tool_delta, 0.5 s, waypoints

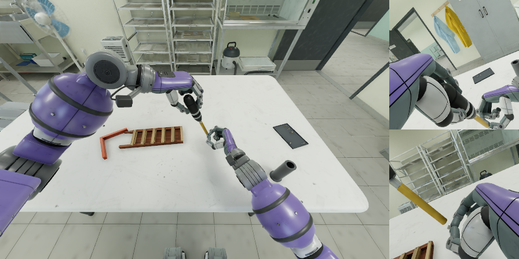R 54 433 330, -76 44 48, 41 -24 88, 0, tips 18 38 106, 20 50 108, 7 43 70, -10 41 62. L -5 257 308, 40 91 10, -85 41 -34, 22, tips 15 -25 124, 24 -62 125, 6 -61 126, -10 -43 56. Base. Head 0 50. Camera 1308, 0 77 64, 100 0 0

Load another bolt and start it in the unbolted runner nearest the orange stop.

R506502497498497504500t501501500i499499499m500500500r500500500 L500500499500500500485t502478494i498509497m499512494r500500500
